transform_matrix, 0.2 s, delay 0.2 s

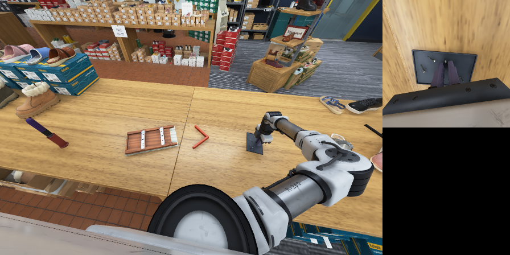R 750 -335 20, 2 -7 -100, -99 -17 -1, 11. Base. Head 9 50. Camera 246 12 696, 64 10 -77, 16 -99 0
matrix: 0.168 -0.986 0.018 0.750 -0.983 -0.169 -0.075 -0.335 0.077 -0.005 -0.997 0.020; gripper: 0.011
base: 0.000 0.000 0.000
head: 0.156 0.871

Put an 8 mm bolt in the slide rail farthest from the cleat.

matrix: 0.168 -0.986 0.019 0.750 -0.983 -0.169 -0.075 -0.335 0.077 -0.006 -0.997 0.015
